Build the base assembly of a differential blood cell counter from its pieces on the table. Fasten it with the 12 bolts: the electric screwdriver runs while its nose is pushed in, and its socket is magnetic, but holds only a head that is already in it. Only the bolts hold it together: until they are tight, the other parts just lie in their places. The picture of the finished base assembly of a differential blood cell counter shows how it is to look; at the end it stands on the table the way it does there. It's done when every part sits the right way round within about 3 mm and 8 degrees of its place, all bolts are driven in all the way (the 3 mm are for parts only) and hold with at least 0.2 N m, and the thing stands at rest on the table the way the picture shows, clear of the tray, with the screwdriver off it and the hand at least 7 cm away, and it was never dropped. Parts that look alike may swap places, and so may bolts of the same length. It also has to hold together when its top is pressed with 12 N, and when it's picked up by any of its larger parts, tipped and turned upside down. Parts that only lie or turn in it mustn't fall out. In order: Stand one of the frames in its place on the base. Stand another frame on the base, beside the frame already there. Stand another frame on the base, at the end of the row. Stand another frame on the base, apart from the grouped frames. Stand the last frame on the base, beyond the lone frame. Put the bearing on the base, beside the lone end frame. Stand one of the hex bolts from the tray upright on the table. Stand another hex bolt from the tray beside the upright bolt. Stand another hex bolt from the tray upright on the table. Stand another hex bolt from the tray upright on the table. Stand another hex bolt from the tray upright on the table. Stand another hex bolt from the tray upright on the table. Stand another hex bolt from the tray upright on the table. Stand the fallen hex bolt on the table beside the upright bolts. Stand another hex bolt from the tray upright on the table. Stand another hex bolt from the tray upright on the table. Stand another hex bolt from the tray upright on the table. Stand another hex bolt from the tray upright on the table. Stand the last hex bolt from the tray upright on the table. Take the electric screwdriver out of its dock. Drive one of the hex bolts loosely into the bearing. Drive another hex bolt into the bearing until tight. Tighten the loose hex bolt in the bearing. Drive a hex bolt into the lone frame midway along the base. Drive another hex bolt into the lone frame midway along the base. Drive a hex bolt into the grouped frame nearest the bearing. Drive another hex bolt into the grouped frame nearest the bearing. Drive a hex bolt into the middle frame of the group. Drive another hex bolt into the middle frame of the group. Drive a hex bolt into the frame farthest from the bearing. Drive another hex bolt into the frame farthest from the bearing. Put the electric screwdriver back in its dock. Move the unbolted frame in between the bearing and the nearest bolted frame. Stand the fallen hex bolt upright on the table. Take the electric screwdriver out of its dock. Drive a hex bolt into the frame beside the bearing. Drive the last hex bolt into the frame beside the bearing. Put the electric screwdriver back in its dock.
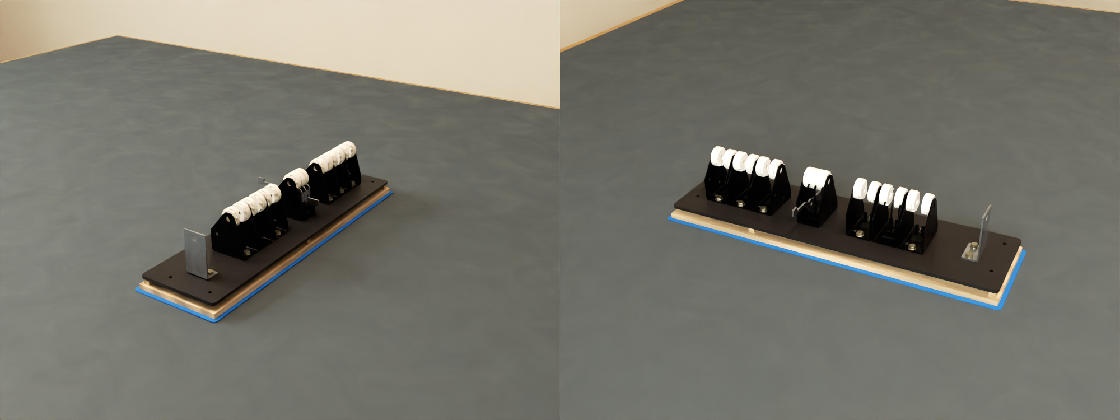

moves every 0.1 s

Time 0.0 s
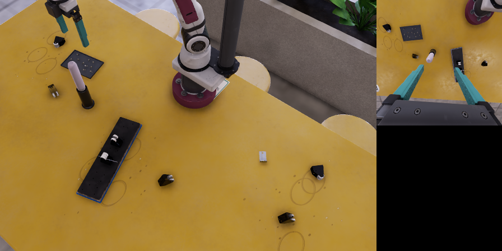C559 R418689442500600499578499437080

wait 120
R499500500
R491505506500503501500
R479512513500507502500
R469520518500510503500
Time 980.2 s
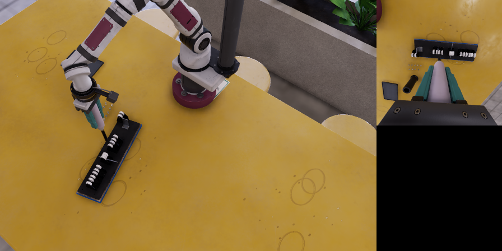C559 R430732398500600501463501407029

R484490537500501501500
R482497545
R482501548501501501500
R484505549502501501500
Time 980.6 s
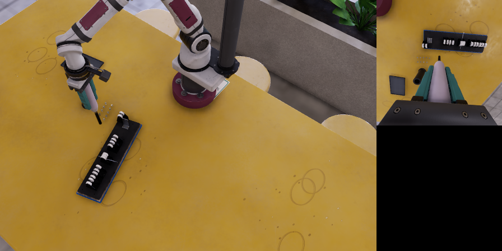C559 R424729415499600500462499408029

R486509548
R490513548501501501500
R494516549501502501500
R498518546
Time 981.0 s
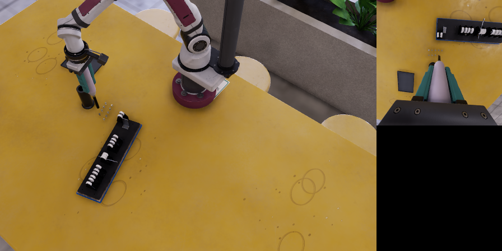C559 R419735434498600500460499408029

R500519536502501500500
R502518524
R501514512
R500508505
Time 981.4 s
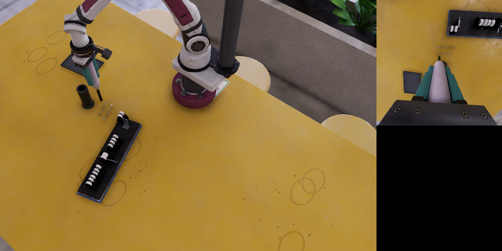C559 R419742445497600501460500409029

hold
hold
hold
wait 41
R503501499
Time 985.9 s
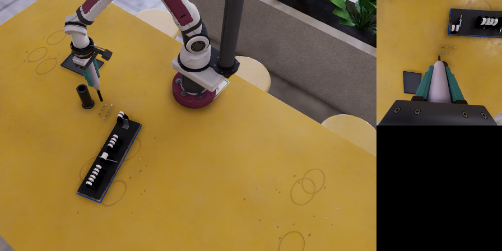C559 R419743445498600502460500409029

R507504498
R510506498
R507504498
R503501499
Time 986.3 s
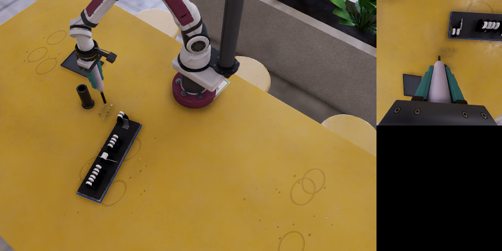C559 R422745444497600502460500409029

hold
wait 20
R500500500
R500501500
R500501500
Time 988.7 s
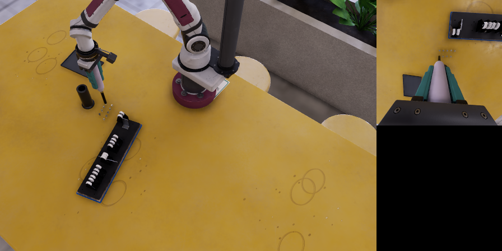C559 R422745444498600502460501409029

hold
hold
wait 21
R500500500500495500500
R500500500500486500500
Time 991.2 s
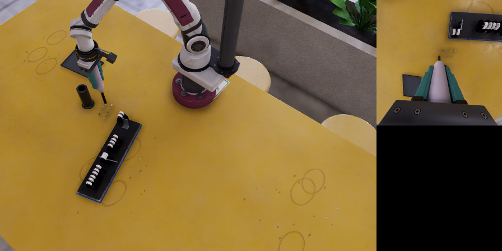C559 R422745444498600502462500408029

R500500500500476500500
R500499500500472500500
R500499500500478500500
R500499500500489500500
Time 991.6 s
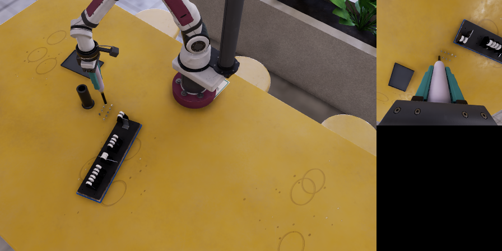C559 R422746444497600500494500400029

hold
hold
hold
hold
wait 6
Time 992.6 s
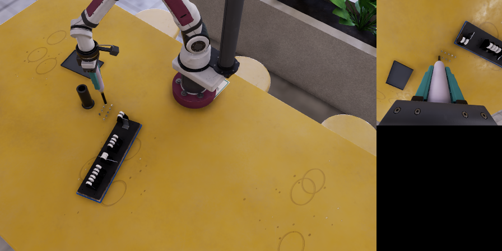C559 R422746444497600500497500400029

hold
hold
hold
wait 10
R500501500
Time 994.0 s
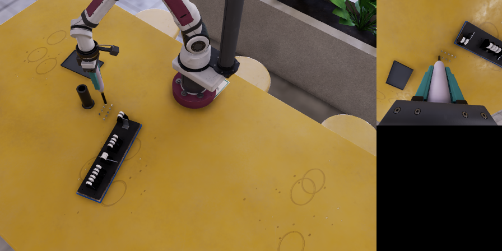C559 R422746444497600500497500400029

hold
hold
hold
hold
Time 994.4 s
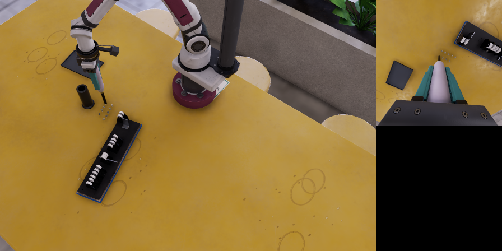C559 R422746444497600500497500400029

hold
hold
hold
hold
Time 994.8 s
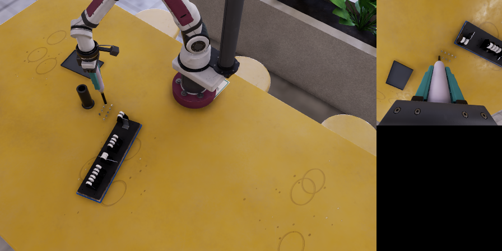C559 R422746444497600500497500400029

hold
hold
hold
hold
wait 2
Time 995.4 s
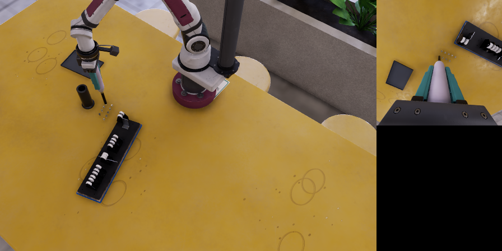C559 R422746444497600500497500400029

hold
hold
hold
hold
hold
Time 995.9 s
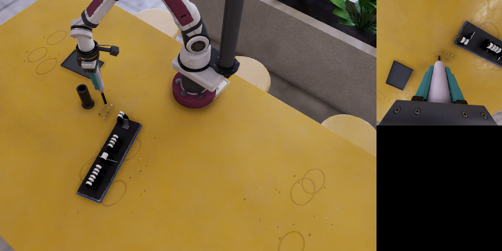C559 R422746444497600500497500400029

hold
hold
hold
hold
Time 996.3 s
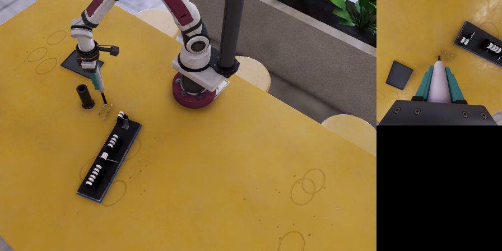C559 R422746444497600500497500400029

hold
hold
hold
hold
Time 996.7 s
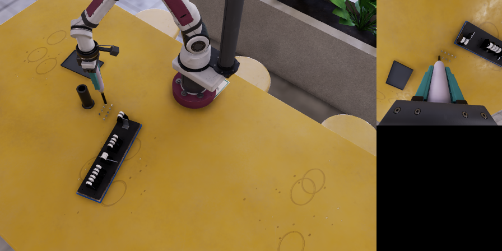C559 R422746444497600500497500400029

R500498500
R500494499
R499487496
R498480490500502500500
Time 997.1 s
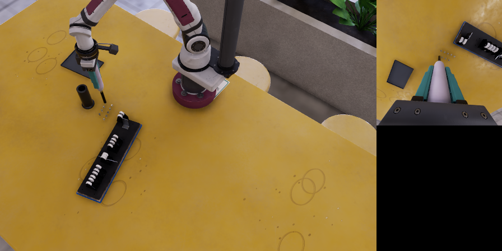C559 R422743443497600500496500400029

R499475480500504500500
R501473470499506500500
R504474462499507499500
R507476457499508499500
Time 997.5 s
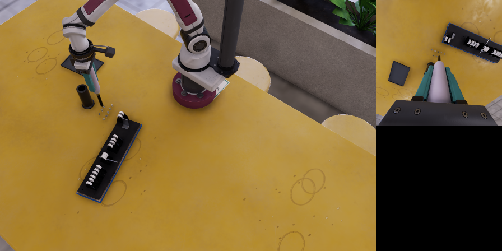C559 R423732431498600501488501401029

R510480454499508499500
R512484452499509499500
R515490451499509499500
R517495451499509500500
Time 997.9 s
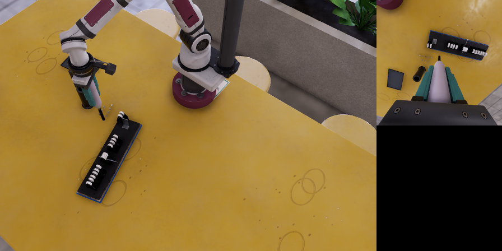C559 R429726411499600502475501403029

R521501453499509500500
R523506457499509499500
R522513465499507499500
R518518474499505499500
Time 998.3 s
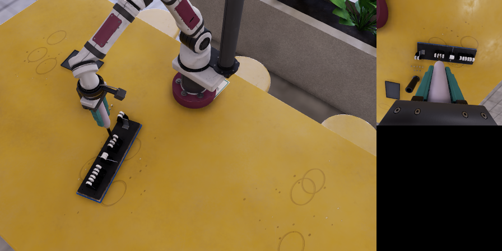C559 R437730395499600502465501406029

R511523486499503499500
R504524495
R500522500499501500500
R499516501
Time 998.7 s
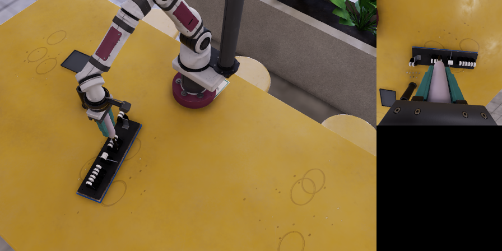C559 R439739393499600501463501407029

R500510500
R500504499
hold
hold
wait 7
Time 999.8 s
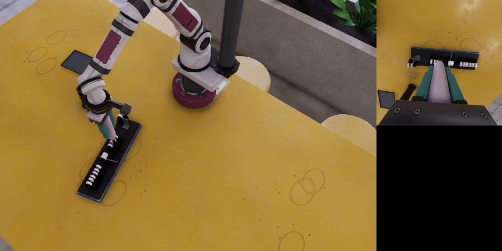C559 R439741393499600501463501407029

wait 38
R499499500
hold
hold
hold
hold
hold
hold
hold
hold
hold
hold
hold
hold
hold
hold
R500501500
R500504500
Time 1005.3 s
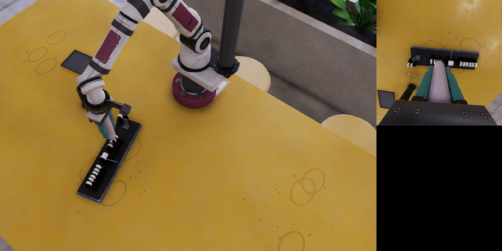C559 R438742393499600501463501407029

R500504500
hold
hold
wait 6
R500501500
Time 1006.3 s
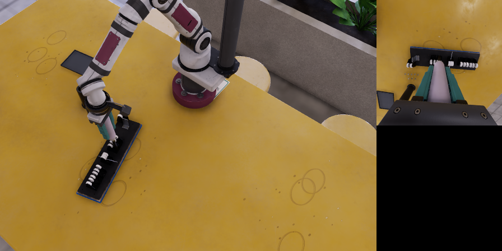C559 R438743393499600501463501407029

R500503500
R500504500
hold
hold
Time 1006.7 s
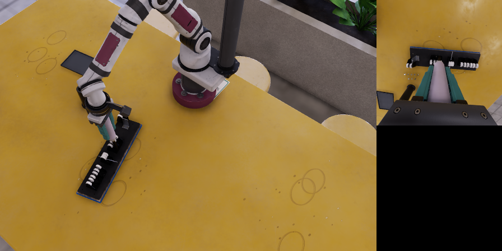C559 R438744393499600501463501407029

hold
R500503500
hold
hold
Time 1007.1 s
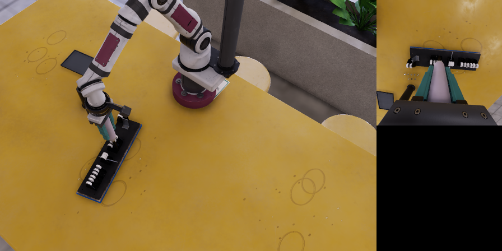C559 R438744393500600501463501407029

hold
R500503500
hold
hold
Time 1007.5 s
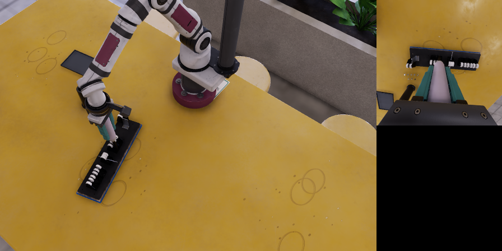C559 R438744393500600501463501407029

hold
hold
R500503500
hold
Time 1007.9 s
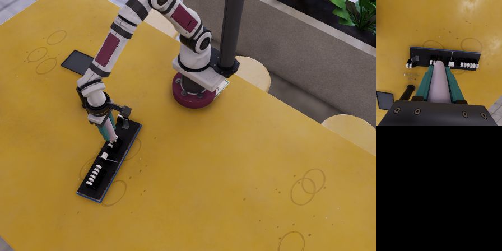C559 R438744393500600501463501407029

hold
R500503500
hold
hold
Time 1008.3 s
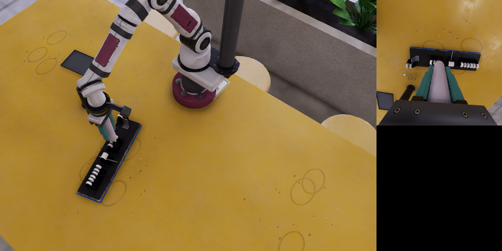C559 R438744393500600501463501407029

hold
hold
hold
R500503500
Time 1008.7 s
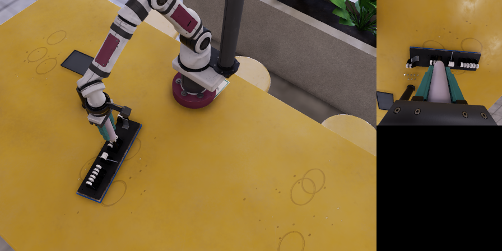C559 R438744393500600501463501407029

hold
hold
hold
hold
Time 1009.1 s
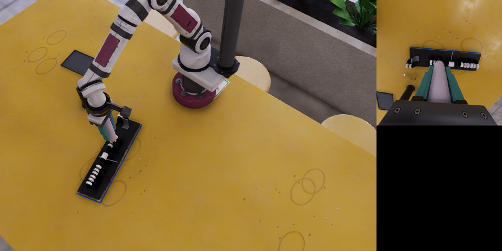C559 R438744393500600501463501407029

hold
hold
hold
hold
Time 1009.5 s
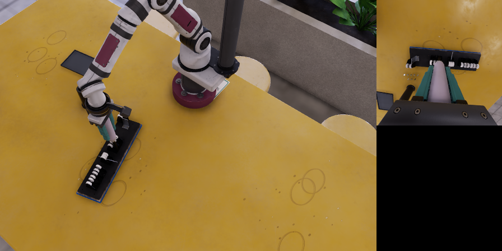C559 R438744393500600501463501407029

R500503500
hold
hold
hold
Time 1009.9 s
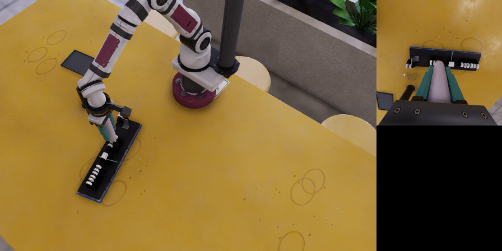C559 R438745393500600501463501407029

hold
hold
hold
R500503500
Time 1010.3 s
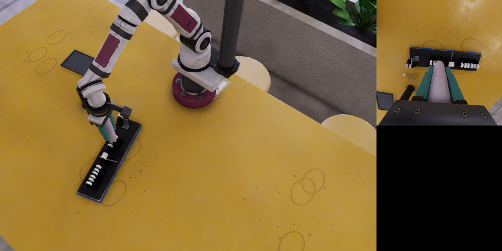C559 R438745393500600501463501407029

hold
hold
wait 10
R500502500
R500499500
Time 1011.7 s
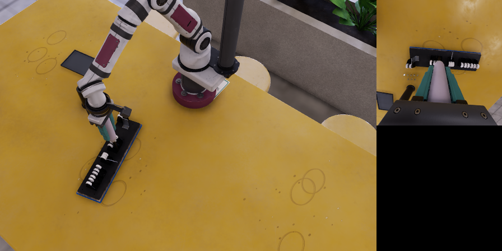C559 R438745393500600501463501407029

R500496500
R500492500
R501486500
R501476499
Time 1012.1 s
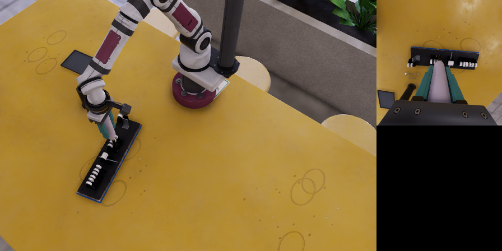C559 R439740393499600501463501407029

R500468500
R493467509
R485471520
R477478532
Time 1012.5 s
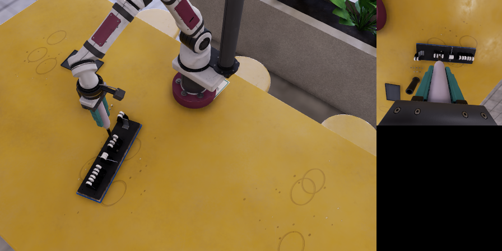C559 R435728398500600500463500407029

R471484541500499501500
R472492547
R475499550
R480506550502500501500
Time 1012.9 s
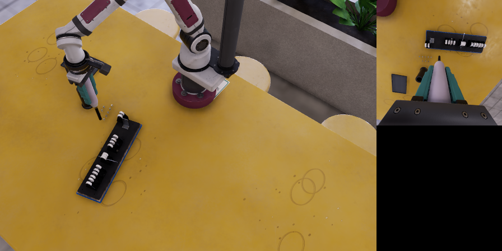C559 R424726417499600499464499407029

R483511549
R486517549502499502500
R488523548
R492527540
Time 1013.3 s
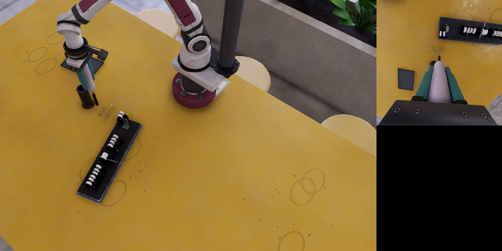C559 R418734436497600500464499407029

R496528529
R499522516
R500515507
R500507502
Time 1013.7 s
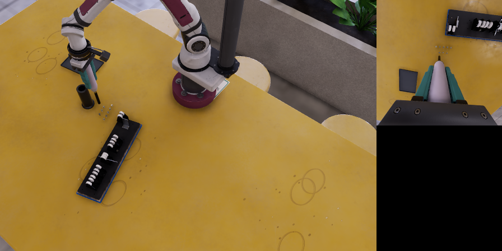C559 R418742442497600501464500407029

hold
hold
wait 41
R504502498
R508506497
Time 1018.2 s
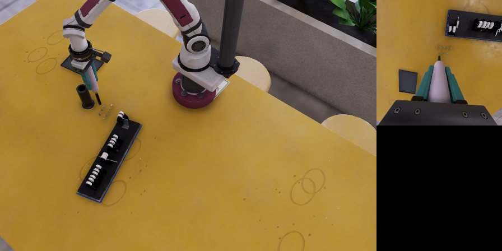C559 R419743441497600501464500407029

R510507496
R507504497
hold
hold
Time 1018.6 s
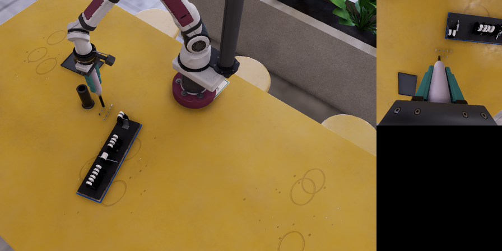C559 R421745440497600501464500407029

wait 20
R500500500
R500501500
R500502500
hold
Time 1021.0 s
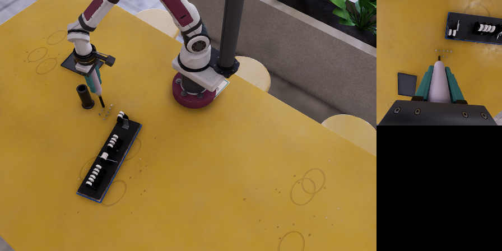C559 R421746440497600501464500407029

hold
hold
hold
hold
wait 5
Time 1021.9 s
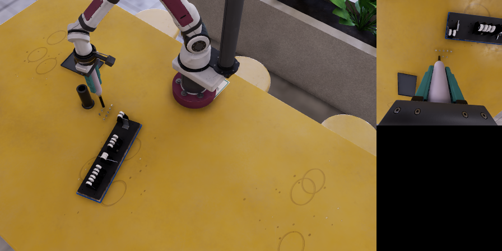C559 R421746440497600501464500407029

hold
hold
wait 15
R500500500
hold
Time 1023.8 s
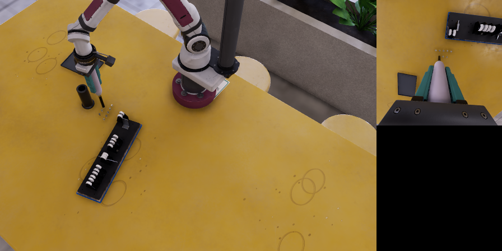C559 R421746440497600501464500407029

hold
R499497500
R499494500
R498489497
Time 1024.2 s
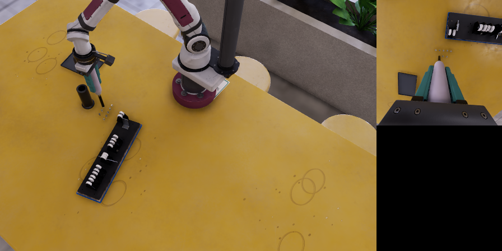C559 R421744440497600501464500407029

R497485492
R493485481
R488487470
R487489459
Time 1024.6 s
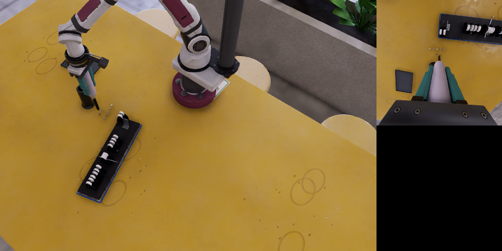C559 R417739431498600502464501407029

R489490453499500500500
R492491452499500499500
R494491452
R498491450
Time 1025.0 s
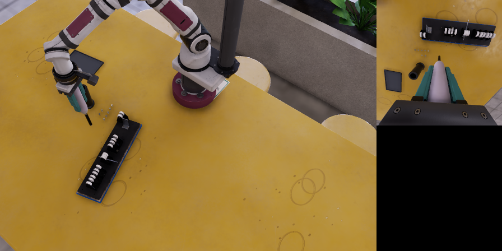C559 R414735412499600502464502407029

R501491448
R504492447
R506493446499501500500
R510494448
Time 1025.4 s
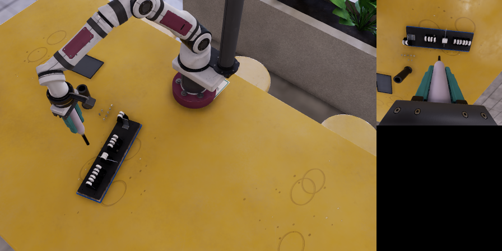C559 R416732390499600502463502407029

R514495452
R515499458498500499500
R513504467
R509512479
